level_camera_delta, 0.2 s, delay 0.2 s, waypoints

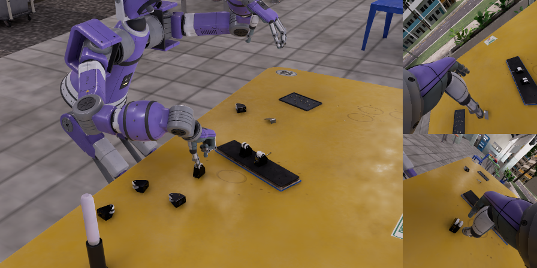R -25 831 1377, 5 100 7, 54 -8 84, 18, tips 15 24 125, 15 70 126, 7 44 74, -10 40 66. L 191 564 1668, 0 100 0, -84 0 54, 96, tips 15 12 123, 21 -106 124, 4 -106 125, -13 -107 122. Base. Camera 905, -2 48 88, 100 3 0

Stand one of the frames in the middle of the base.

R499503501500500500499t500500500i500500500m500500500r500500500
